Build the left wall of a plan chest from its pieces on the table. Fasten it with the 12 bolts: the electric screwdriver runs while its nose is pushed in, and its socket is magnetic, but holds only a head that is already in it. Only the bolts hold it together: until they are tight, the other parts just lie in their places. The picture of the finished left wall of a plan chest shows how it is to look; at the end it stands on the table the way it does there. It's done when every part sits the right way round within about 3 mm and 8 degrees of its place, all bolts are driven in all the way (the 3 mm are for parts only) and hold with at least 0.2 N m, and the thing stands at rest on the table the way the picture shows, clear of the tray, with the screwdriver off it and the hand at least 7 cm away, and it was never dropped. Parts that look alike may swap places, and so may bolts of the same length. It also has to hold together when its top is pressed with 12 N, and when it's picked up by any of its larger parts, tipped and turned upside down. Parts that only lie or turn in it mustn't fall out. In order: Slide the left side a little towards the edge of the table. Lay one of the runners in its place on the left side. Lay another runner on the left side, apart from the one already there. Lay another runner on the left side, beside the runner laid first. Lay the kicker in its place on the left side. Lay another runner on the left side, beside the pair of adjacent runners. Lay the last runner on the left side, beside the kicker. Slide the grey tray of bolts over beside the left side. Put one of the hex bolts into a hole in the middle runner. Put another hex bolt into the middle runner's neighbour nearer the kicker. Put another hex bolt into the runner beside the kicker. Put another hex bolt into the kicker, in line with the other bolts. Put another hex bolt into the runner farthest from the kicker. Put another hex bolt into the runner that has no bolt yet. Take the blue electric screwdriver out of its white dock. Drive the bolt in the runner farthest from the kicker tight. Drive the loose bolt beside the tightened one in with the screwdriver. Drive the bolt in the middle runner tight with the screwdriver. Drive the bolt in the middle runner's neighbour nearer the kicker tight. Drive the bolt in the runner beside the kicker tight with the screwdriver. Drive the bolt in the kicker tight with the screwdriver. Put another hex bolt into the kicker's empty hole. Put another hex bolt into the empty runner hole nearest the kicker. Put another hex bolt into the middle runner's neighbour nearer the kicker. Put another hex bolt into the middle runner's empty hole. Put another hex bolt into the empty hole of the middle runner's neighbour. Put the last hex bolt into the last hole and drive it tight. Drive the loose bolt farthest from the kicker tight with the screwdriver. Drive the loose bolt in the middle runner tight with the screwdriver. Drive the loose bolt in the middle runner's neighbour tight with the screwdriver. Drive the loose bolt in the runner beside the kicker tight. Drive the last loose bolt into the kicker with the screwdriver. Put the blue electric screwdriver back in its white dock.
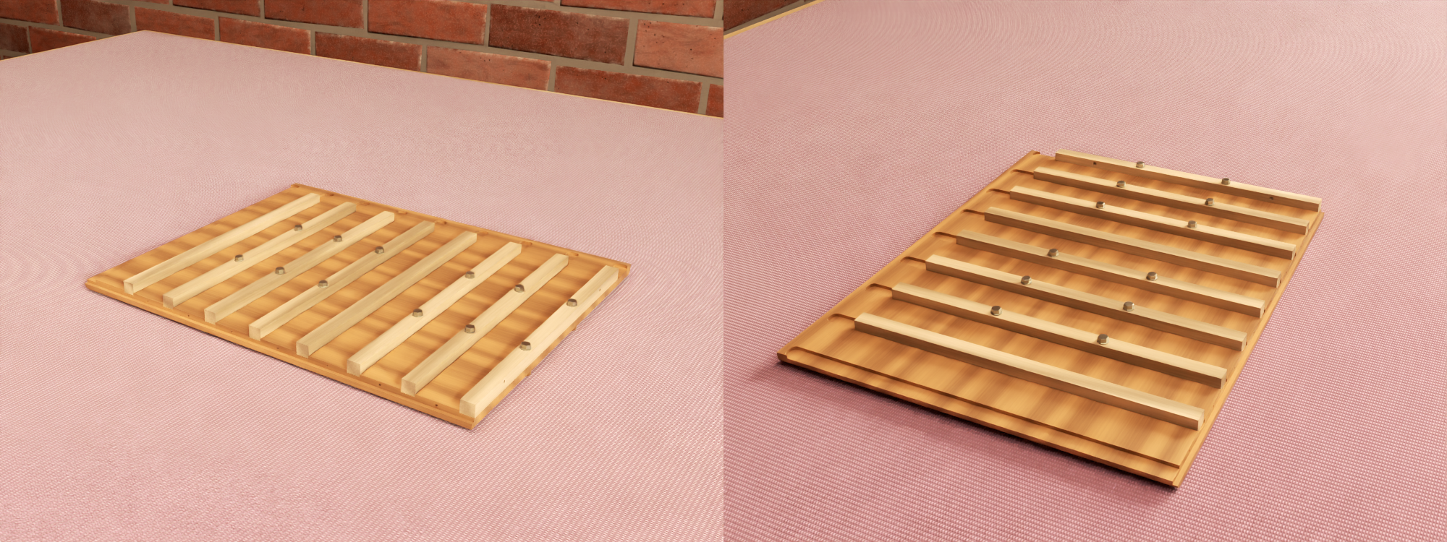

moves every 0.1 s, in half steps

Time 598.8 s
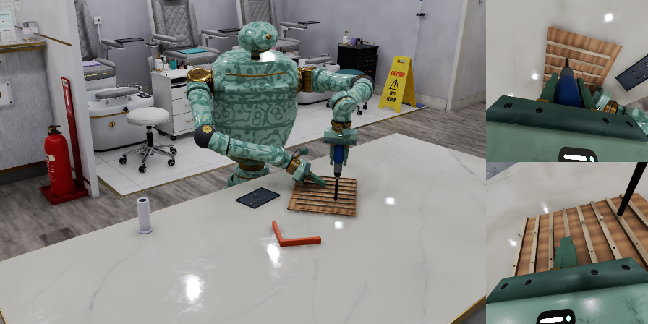C522 R581692676586547479477499403000e464649694 L585659645499600500403499523034e617604710

Le504526501
L501516498
hold
hold
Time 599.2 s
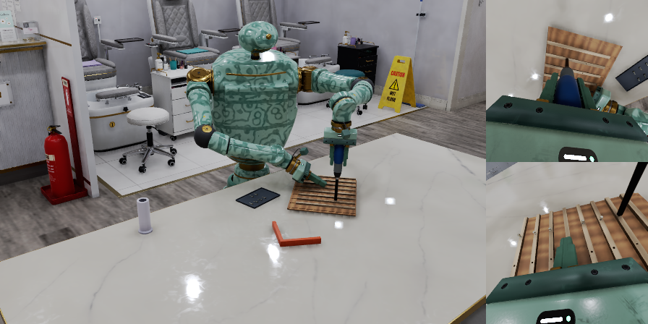C522 R581692676586547479477499403000e464649694 L585660645499600500403500523034e617606710

hold
L503516499
hold
hold
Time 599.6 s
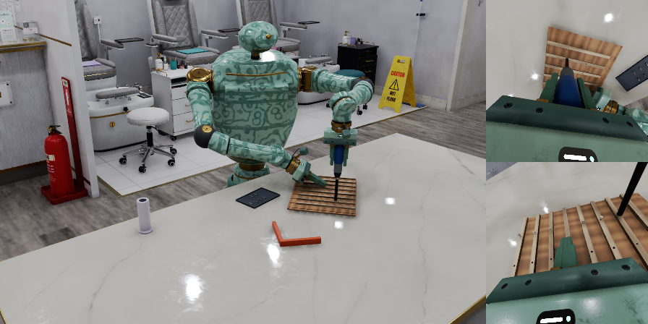C522 R581692676586547479477499403000e464649694 L585660645499600500403499523034e617606710

hold
L501516498
hold
hold
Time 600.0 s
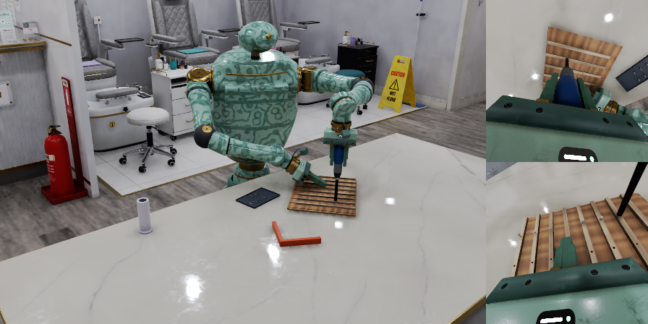C522 R581692676586547479477499403000e464649694 L585660645500600500403500523034e617606710

hold
L503516499
hold
hold
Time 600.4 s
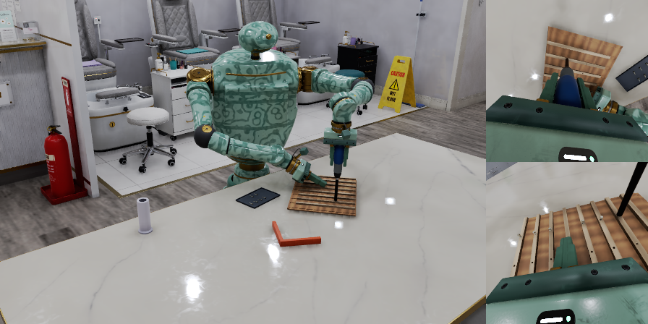C522 R581692676586547479477499403000e464649694 L585660645499600500403499523034e617606710

hold
L501516498
hold
hold
